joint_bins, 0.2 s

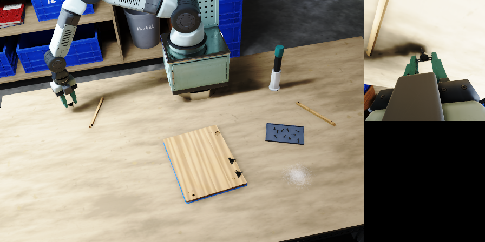R joints 99 62 15 88 -24 33 -96, 13 -567 46, 0 0 -100, 43 -90 0, 33. Camera 1352 -247 1173, -70 9 -71, 18 98 -6

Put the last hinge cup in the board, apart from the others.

117 115 128 151 123 118 132 0
